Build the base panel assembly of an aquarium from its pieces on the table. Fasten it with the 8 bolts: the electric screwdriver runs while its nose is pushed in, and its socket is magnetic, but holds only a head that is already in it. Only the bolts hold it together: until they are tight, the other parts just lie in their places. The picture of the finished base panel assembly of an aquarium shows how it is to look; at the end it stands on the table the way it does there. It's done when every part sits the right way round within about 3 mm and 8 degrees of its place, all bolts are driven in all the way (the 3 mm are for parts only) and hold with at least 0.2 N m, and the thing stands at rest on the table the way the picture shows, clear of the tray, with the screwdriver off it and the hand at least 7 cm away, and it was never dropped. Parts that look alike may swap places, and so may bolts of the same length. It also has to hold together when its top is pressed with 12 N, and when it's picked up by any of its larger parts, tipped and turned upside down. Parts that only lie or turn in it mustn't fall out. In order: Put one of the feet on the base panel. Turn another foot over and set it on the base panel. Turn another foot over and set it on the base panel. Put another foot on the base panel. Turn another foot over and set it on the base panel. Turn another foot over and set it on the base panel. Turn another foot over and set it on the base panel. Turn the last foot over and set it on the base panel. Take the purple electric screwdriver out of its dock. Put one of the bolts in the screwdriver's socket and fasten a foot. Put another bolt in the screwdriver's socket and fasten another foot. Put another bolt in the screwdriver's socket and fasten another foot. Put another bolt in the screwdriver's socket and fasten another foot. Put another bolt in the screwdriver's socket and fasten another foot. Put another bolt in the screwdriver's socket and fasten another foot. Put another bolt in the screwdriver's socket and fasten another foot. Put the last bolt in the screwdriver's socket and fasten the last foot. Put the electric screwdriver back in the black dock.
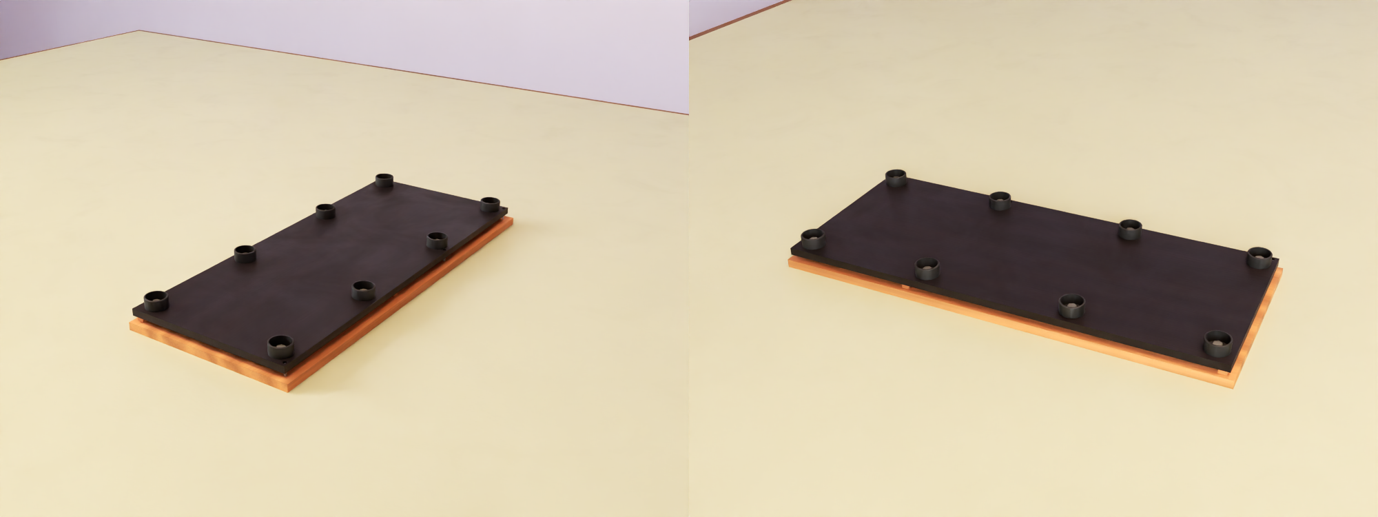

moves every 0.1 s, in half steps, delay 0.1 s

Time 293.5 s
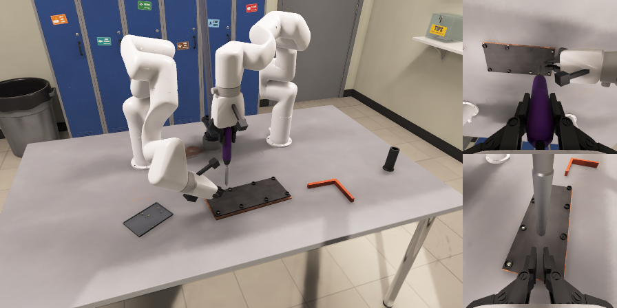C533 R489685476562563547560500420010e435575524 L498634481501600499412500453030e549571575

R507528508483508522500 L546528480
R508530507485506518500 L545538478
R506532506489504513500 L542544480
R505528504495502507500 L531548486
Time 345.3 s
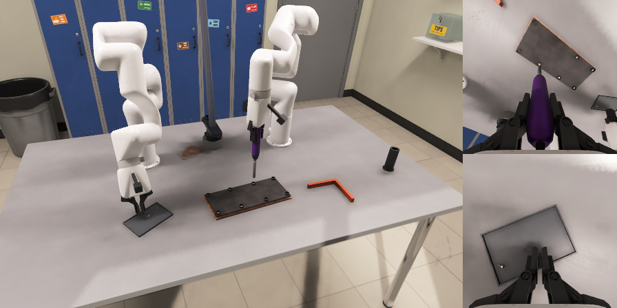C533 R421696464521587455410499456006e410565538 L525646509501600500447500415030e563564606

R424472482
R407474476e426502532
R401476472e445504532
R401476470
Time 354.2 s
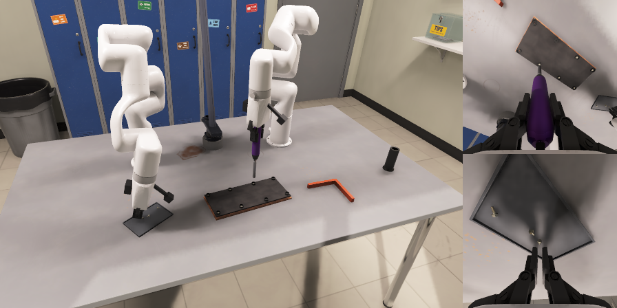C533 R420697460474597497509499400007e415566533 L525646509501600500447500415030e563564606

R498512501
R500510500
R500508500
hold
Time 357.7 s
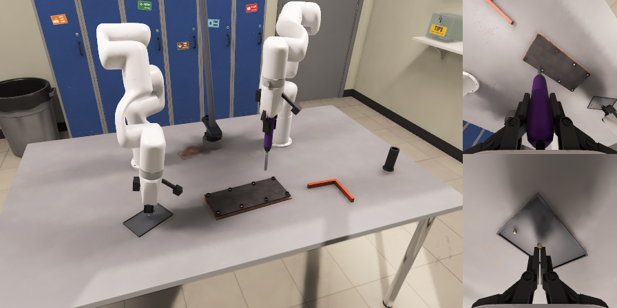C533 R432694464486599503514505401002e413566536 L537634506501600500448500415030e566564609

R611490532518488467500 L516486495
R610488531516488468500
R610488531516488468500
R610488531515488466500
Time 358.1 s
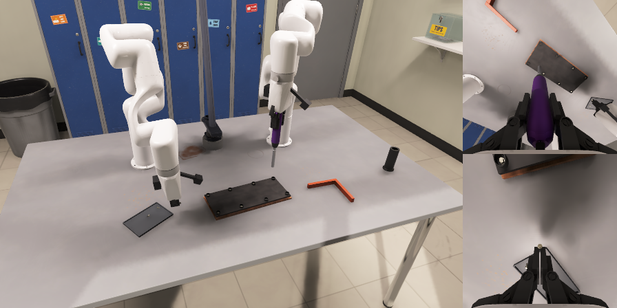C533 R454691470507599514524512404002e416566536 L542630505501600500448500415030e566564609

R611488532517490465500
R610488531514490464500
R608490530512490465500e537512488
R608490530512490465500
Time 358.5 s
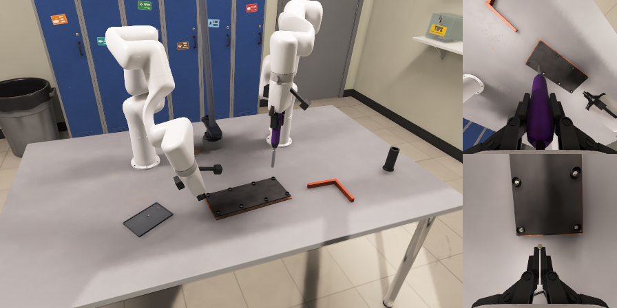C533 R477688476528592525535515407002e421567534 L541630505501600500447500415030e566564609

R610488531512490465500
R608488530511492463500
R608488530511492463500
R608490530511492463500
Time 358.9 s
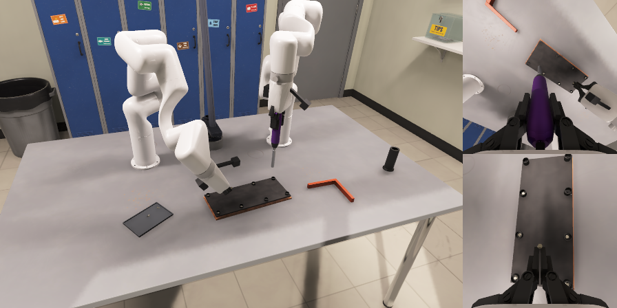C533 R500686482548581535545512411002e429570530 L541630505501600500447500415030e566564609

R608490530509494464500
R606492531509494464500
R603488533508494465500
R593488529506496471500
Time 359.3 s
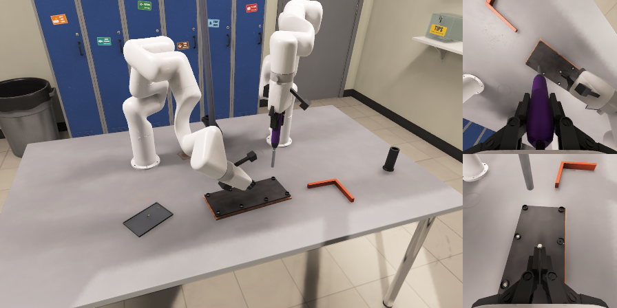C533 R522684489564564543552506415002e437575525 L541630505501600500447500415030e566564609

R575490526504500479500
R560494523504500486500
R539496519
R523496512501500497500
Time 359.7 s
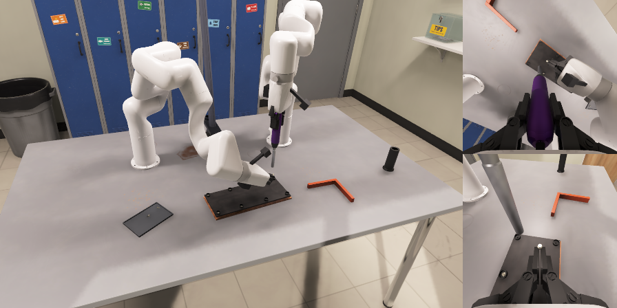C533 R538682494572551547554500416002e442580523 L541630505501600500447500415030e566564609

hold
hold
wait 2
R500500500
hold
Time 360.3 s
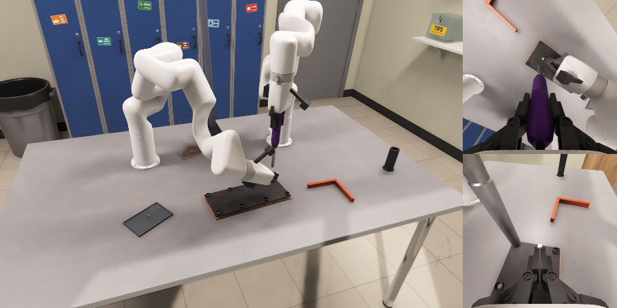C533 R541681496573550547554500416002e443580523 L541630505501600500447500415030e566564609

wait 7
R498500504
R493498508500498500500
R487498517
R484498523500498500500
R483498526500498500500
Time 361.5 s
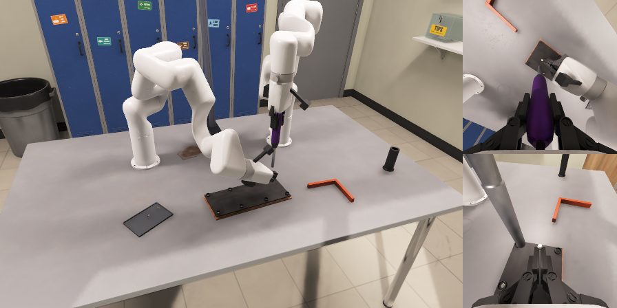C533 R540681498572550548555500417002e442579523 L541630505501600500447500415030e566564609

R487496521
R491496512
R497496506500498500500
R498496501
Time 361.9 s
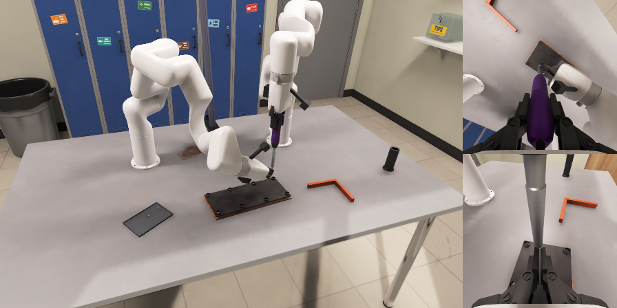C533 R537681502572550548556500417002e440577526 L541630505501600500447500415030e566564609

R500498500
R499498498
R499496498
R500496500
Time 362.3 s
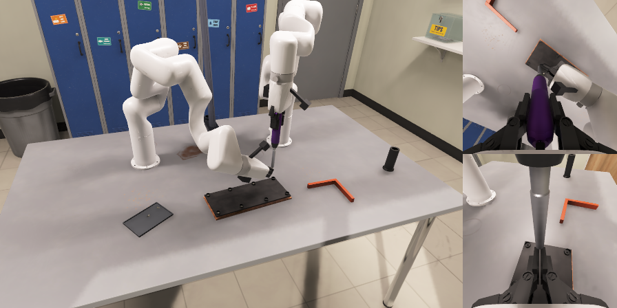C533 R537680502571550549556500417002e440577526 L541630505501600500447500415030e566564609

R500496500
R500496500
hold
hold
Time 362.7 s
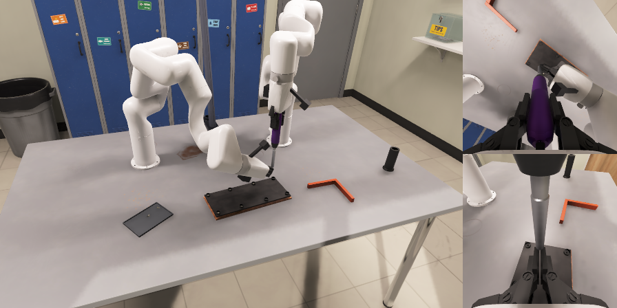C533 R537679502571550549556500417002e439576526 L541630505501600500447500415030e566564609

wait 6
R500498500
hold
hold
hold
hold
R500500500500500500514
R500500500500500500504
hold
R496502498 L500498500
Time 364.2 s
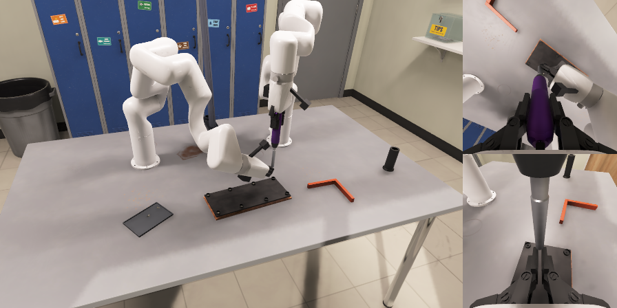C533 R537679502571550549556500417010e439576526 L541630505501600500447500415030e566564609

R490504494
R484510488499502503500
R480514486497502506500
R484520488491500512500 L501500506
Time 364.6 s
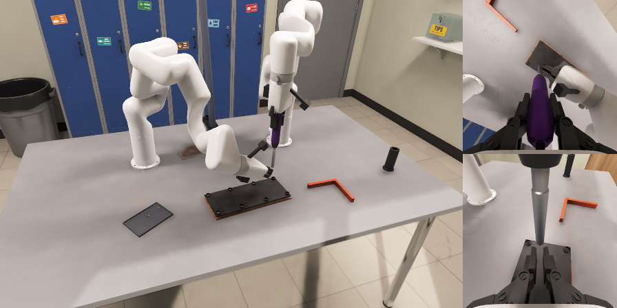C533 R535680501571551548556500417010e439576526 L541630505501600500447500415030e566564609

R490524494486500520500 L505504516
R499526503483500526500e511496526 L510514529
R504528502479502528500 L512524537
R507532505481502527500 L514540543
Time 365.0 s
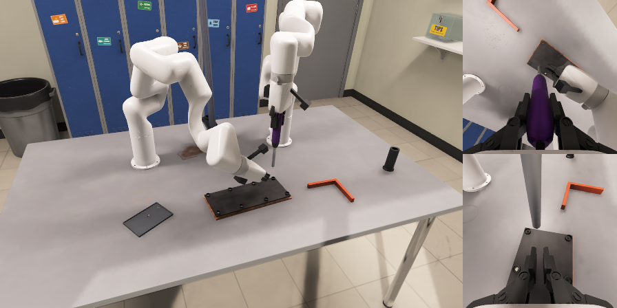C533 R533685500564563543556500417010e440576528 L542632508501600499447500415030e567564612

R507536505484502523500 L513552539
R506538503488502516500 L512558532
R506536503493502508500 L507556524
R503528501 L504546514
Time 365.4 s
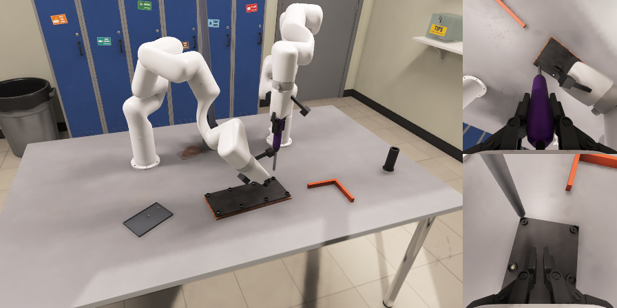C533 R534692501553577535555500416010e444577531 L545642516501600500447500415030e569566619

R504514502498500501500 L502540508
R500506500 L503524501
L501514502
L500504500
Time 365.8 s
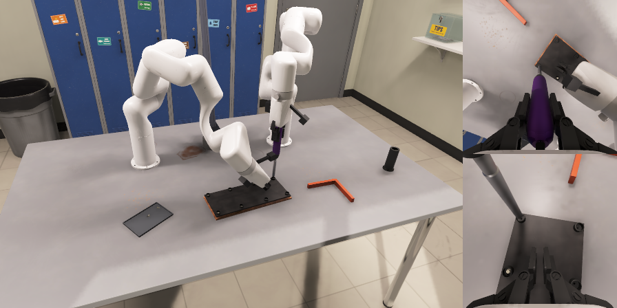C533 R535696501552579533554500416010e446579531 L546651518501600500447500415030e569566619

hold
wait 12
R500502500
R500504500 L501500502
L501502502
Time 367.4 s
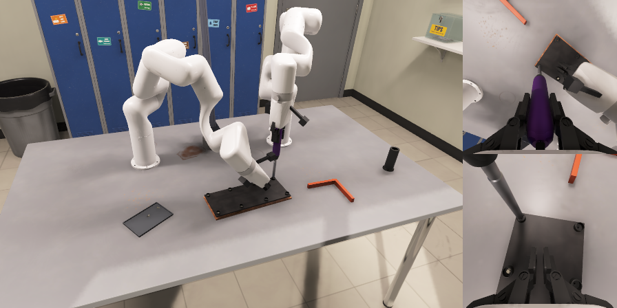C533 R535696501552579533554500416010e446579531 L546652518501600500447500415030e569566619

L501504502
L500504500
L500504500
L500502500
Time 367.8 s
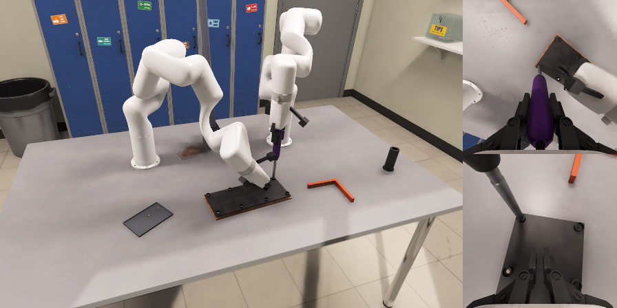C533 R535696501552579533554500416010e446579531 L546653518501600500447500415030e569566619

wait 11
R500506500
hold
R498508501
L500500500
L500502500
L500504500
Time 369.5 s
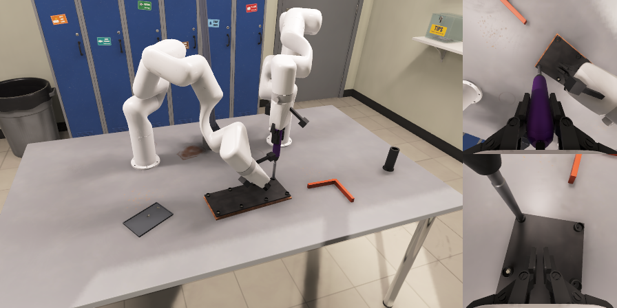C533 R535696501552579533554500416010e446579531 L546653518501600499447500415030e569566619

L500502500
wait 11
L500502500
R498510501 L500506500
L500508500
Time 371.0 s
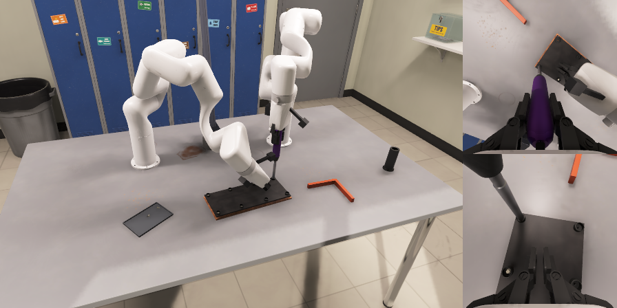C533 R535696501552579533554500416010e446579531 L546653518501600499447500415030e569566619

L500510500
L500510500
hold
hold
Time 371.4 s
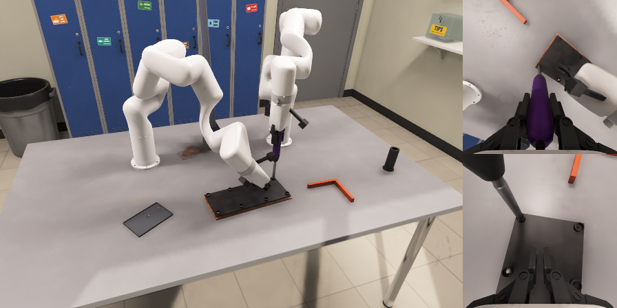C533 R535696501552579533554500416010e446579531 L546654518501600500447501415030e568566618

L501508502
hold
hold
hold
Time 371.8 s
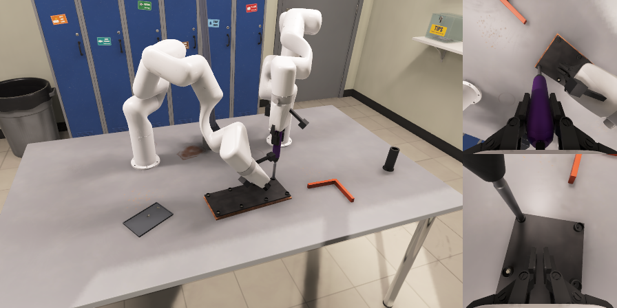C533 R535696501552579533554500416010e446579531 L546654518501600500447500415030e568566618

hold
L498508501
hold
hold
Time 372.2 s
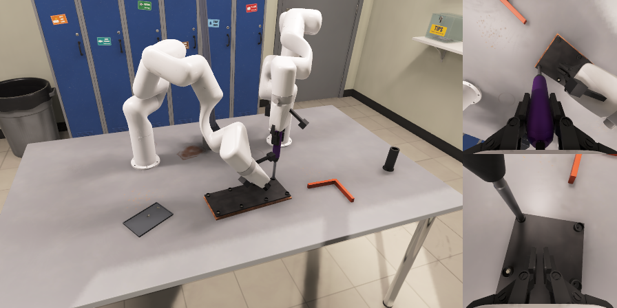C533 R535696501552579534554500416010e446579531 L546654518501600500448500415030e568566618

L501508502
hold
hold
hold
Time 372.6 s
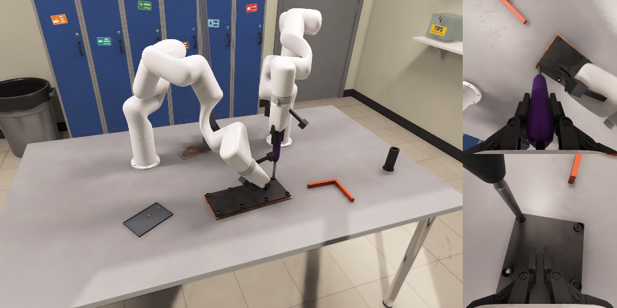C533 R535696501552579533554500416010e446579531 L546655518501600500447501415030e568566618

hold
L500508500
hold
hold
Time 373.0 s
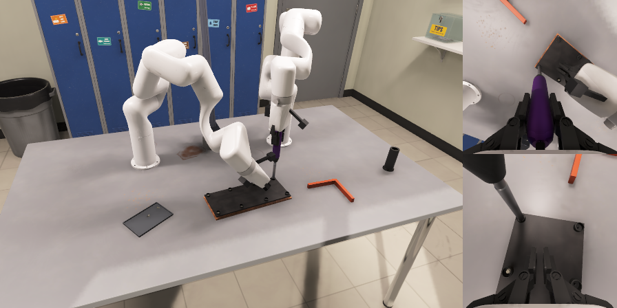C533 R535696501552579533554500416010e446579531 L546655518501600500447501415030e568566618

hold
hold
L501508502
hold
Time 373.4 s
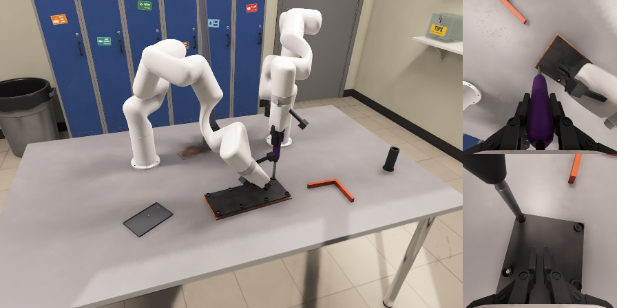C533 R535696501552579533554500416010e446579531 L546655518501600500447501415030e568566618

hold
hold
hold
hold
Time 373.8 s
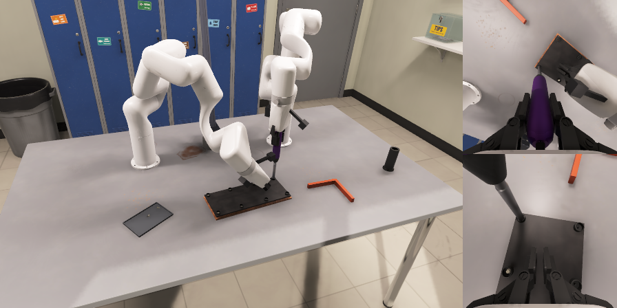C533 R535696501552579533554500416010e446579531 L546655518501600500447500415030e568566618

hold
L500508500
hold
hold
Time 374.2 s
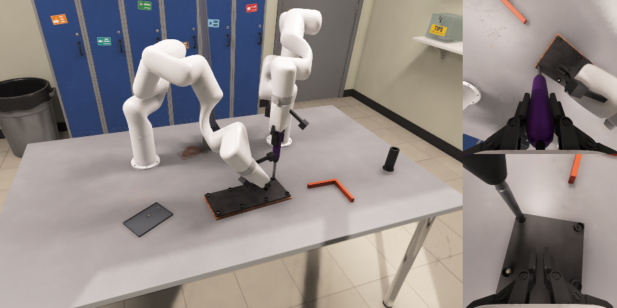C533 R535696501552579533554500416010e446579531 L546655518501600500448500414030e568566618

hold
hold
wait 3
L499502503
L499496503
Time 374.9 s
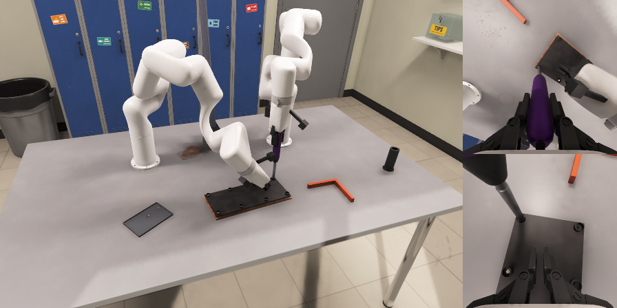C533 R535696501552579533554500416010e446579531 L546655518501600500448501415030e568566618

L499494503
L501496502
L500492500
L499490498
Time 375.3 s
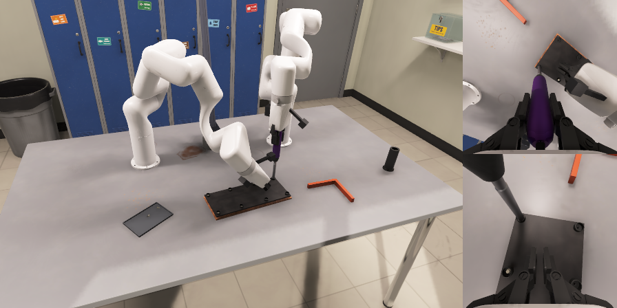C533 R535696501552579534554500416010e446579531 L546654518501600499447500415030e569566619

L499480498
L499470498
L500466500
L500464500
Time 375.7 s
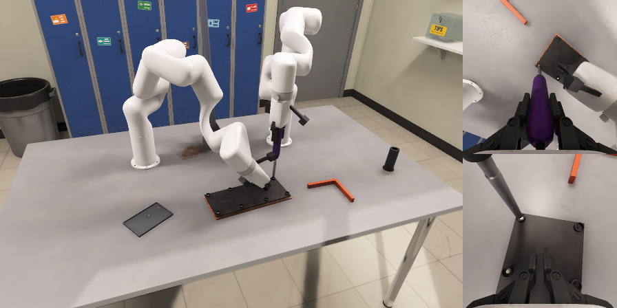C533 R535696501552579533554500416010e446579531 L546650518501600500447500415030e569566620

L499470498
hold
hold
hold
hold
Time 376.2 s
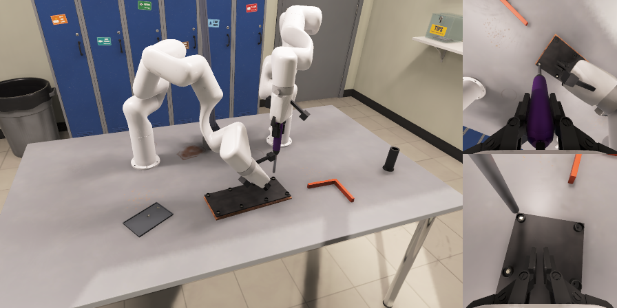C533 R535696501552579533554500416010e446579531 L546646518501600500447500415030e569566621

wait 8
R498508501
R498502501
R493492500
R481484495498500504500
R464476486495500507500
R440482477493502511500
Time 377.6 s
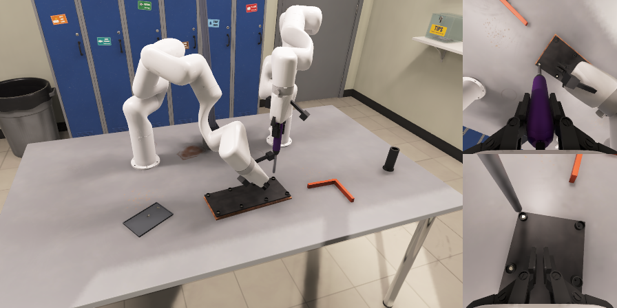C533 R533694500551579533554500416010e445578531 L546646518501600500447500415030e569566621

R420490470493502516500
R408496466489502518500
R403498464489502518500
R399502466491502519500
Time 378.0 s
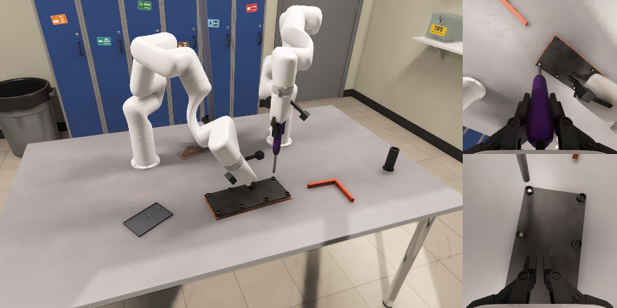C533 R518691495543586527553500415010e437572534 L546646518501600500447500415030e569566621

R400502463489502520500
R401502465489502520500
R399502462489502520500
R399502462489502520500
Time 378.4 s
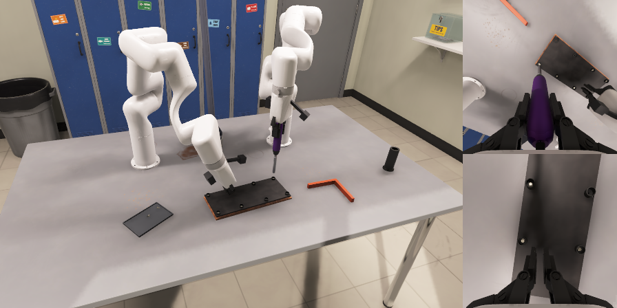C533 R497692488531593520552501414010e428568536 L546646518501600500447500415030e569566621

R397500463489502520500
R398500464489502520500
R400500463489502520500
R400500463489504520500
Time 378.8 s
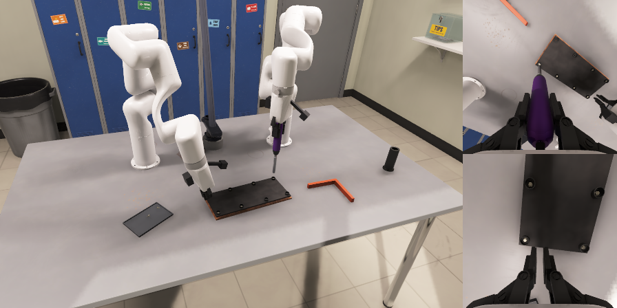C533 R476692480518598512550501414010e420566538 L546646518501600500447500415030e569566621

R402500462488504519500
R398500460489502520500
R400500463489502520500
R399498462488502519500
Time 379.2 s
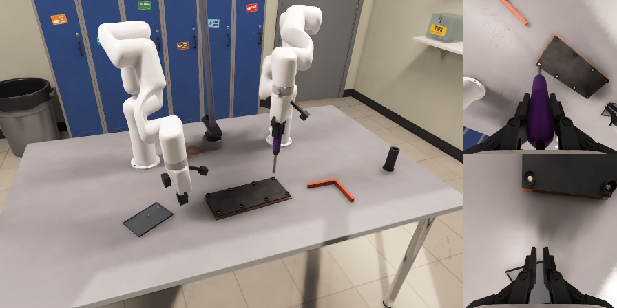C533 R455692473505600504548501412010e413565540 L546646518501600500447500415030e569566621

R398500464488502519500
R405504465488502519500
R416510468489502518500
R436518477494502513500
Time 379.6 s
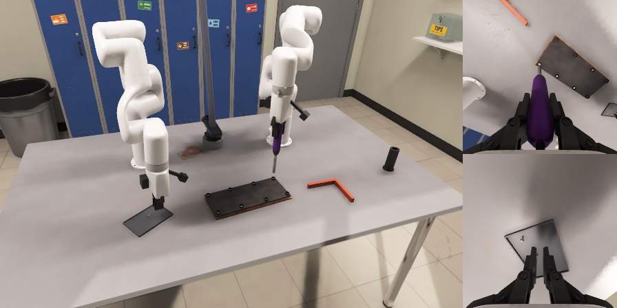C533 R435692466492600495547499412010e408564541 L546646518501600500447500415030e569566621

R459522485495502507500
R477522493
R492516498
hold
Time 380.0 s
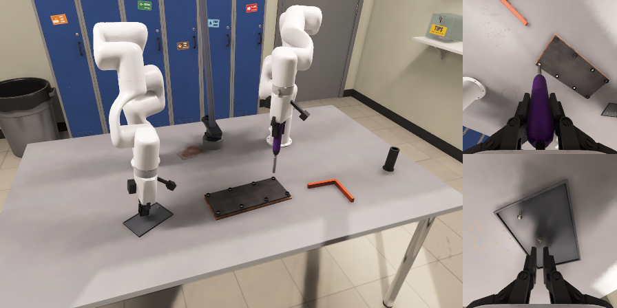C533 R425696462485599492545499411010e411565537 L546646518501600500447500415030e569566621

R502502499
R502500499
hold
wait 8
R500504500
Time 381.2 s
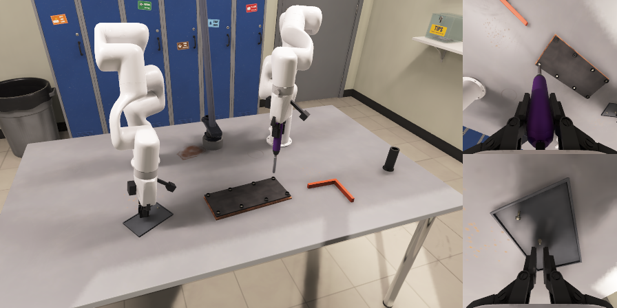C533 R425697462485599492546499411010e412565536 L546646518501600500447500415030e569566621

R500508500
R500512500
R500512500
R500510500
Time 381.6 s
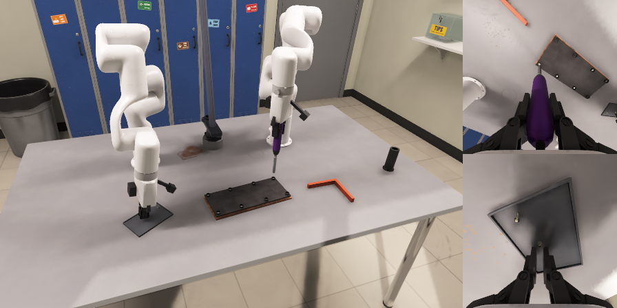C533 R425699462485599492546499411010e413566535 L546646518501600500447500415030e569566621

hold
R498502501
R498502501498500501495
R500502500500500500495
